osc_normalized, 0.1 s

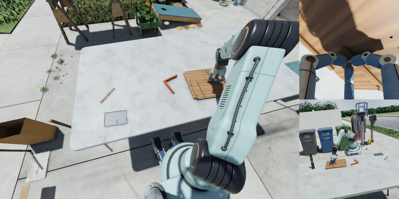R 411 -435 29, -6 -35 -93, 94 30 -18, 10, tips 0 -13 133, 11 7 133, -11 7 133. Base. Head -14 62. Camera 41 194 650, 46 -11 -88, -24 -97 0

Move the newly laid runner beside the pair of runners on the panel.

[0.000, 0.000, 0.027, 0.000, 0.000, 0.000, 0.83, 0.000, 0.000, 0.000, 0.000, 0.000, 0.000, -0.004, 0.006, 0.000, 0.000, 0.000, 0.000, 0.000, 0.000]
